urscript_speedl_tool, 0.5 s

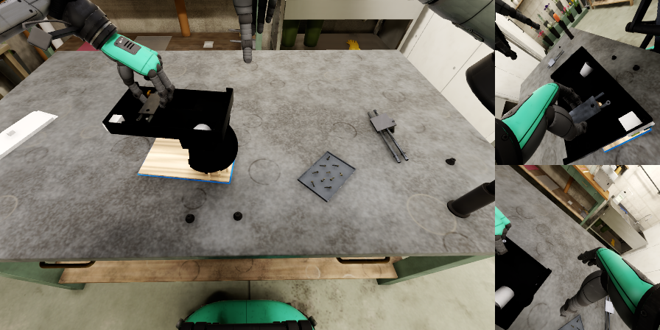R 0 172 426, 0 100 0, -2 0 100, 96, tips 15 -12 123, 21 106 124, 4 106 125, -13 107 122, -28 104 102. L -224 305 428, -1 100 4, -99 -1 13, 32, tips 15 -22 124, 24 -69 125, 7 -69 125, -10 -43 56, -22 -42 50. Base. Camera 485, 0 80 61, 100 0 0

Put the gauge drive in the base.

speedl(in_tool([0.000, 0.000, 0.000, 0.00, 0.00, 0.00]), a=5) # right
rq_move(0) # right
set_thumb([0.000, 0.000, 0.000]) # right
set_index([0.000, 0.000, 0.000]) # right
set_middle([0.000, 0.000, 0.000]) # right
set_ring([0.000, 0.000, 0.000]) # right
set_little([0.000, 0.000, 0.000]) # right
speedl(in_tool([-0.002, 0.001, -0.010, 0.00, 0.00, 0.00]), a=5) # left
rq_move(210) # left
set_thumb([0.000, 0.000, 0.000]) # left
set_index([0.000, 0.000, 0.000]) # left
set_middle([0.000, 0.000, 0.000]) # left
set_ring([0.000, 0.000, 0.000]) # left
set_little([0.000, 0.000, 0.000]) # left
set_base([0.000, 0.000, 0.000])
